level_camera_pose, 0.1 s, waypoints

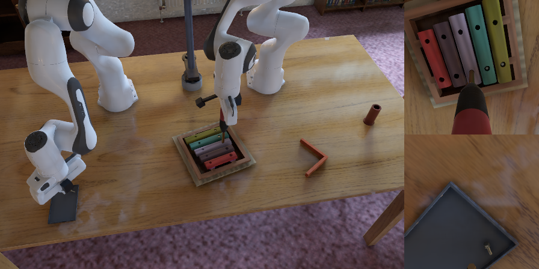R -498 1088 649, 1 100 0, 61 -1 79, 2. L 86 918 874, 0 100 1, -16 -1 99, 35. Camera 1137, 0 77 64, 100 0 0
R376772412501600500561499579002 L521730468500600501484499599035

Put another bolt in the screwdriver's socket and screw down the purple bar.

R394766418512599502584488554000 L522730469500600501483499599025
